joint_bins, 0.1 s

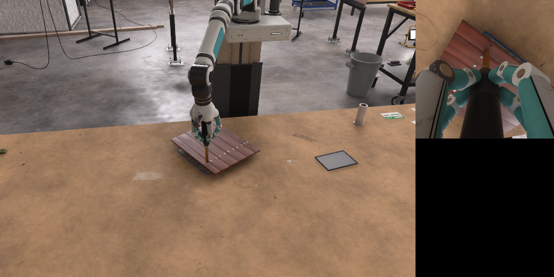R joints 25 75 44 3 65 140, 706 -291 170, -3 7 -100, -97 -23 2, 27, tips 0 -21 146, 20 -6 146, 12 18 146, -13 18 146, -20 -6 146. Torso joints 822. Base. Camera 1742 -428 864, -82 11 -56, 14 99 0

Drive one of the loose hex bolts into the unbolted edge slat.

128 129 126 128 129 128 20 128 128 128 128 128 128 129 128 129 128 128 128 128 128 128 128 128 128 128
